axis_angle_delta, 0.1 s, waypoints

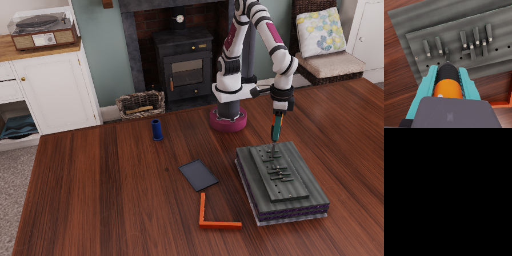R 390 25 969, 0 0 -100, 89 -45 0, 30. Camera 1127 -416 1604, -79 17 -59, 25 97 -5

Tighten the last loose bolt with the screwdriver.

position: -0.1 0.0 -0.1; rotation: 0.62 0.77 0.14 0.3; gripper: 0.0
